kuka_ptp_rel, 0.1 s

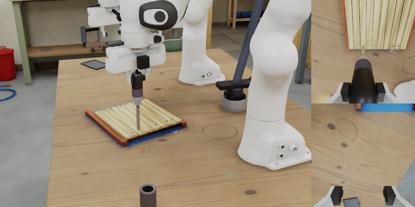R joints -23 -24 24 152 22 55 -125, 440 -330 259, -5 14 -99, 93 36 0, 60. L joints 19 -15 9 153 4 42 -44, 417 173 221, 1 0 -100, -93 -36 -1, 36. Camera 587 1299 625, -18 -90 -40, -98 21 -2

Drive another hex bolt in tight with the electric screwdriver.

L: PTP_REL {A1 -0.07, A2 0.39, A3 -0.04, A4 -0.01, A5 -0.08, A6 -0.37, A7 -0.05}
L: GRIP(0.0)
